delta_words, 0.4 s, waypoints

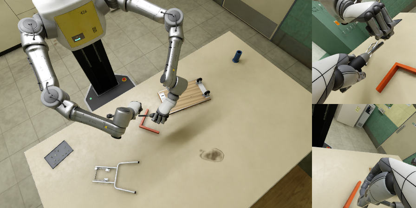R -165 1001 470, 7 100 -2, 26 0 96, 0, tips 19 45 122, 20 57 123, 7 47 74, -11 45 66. L -13 1024 449, -7 97 -25, 62 24 75, 0, tips 25 -80 122, 25 -85 105, 5 -60 91, -13 -50 84. Base. Camera 1894, -4 88 47, 100 5 0

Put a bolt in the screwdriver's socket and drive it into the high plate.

R right 4 down 3 near 6 tipnear 1 ccw 2 tipright 1t499502499i500499499m500500501r500500500 L up 1 tipaway 0t504485488i500506499m500501497r500501496 B500500500
